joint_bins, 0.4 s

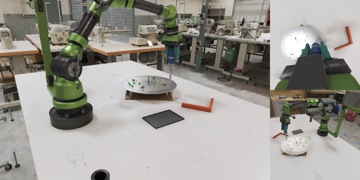R joints -23 34 -40 76 10 76 -59, 539 3 205, 26 9 -96, 31 -95 0, 37. Camera -172 -743 401, 51 79 -35, 84 -54 1

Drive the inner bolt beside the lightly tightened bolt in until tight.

110 111 124 148 121 121 141 1
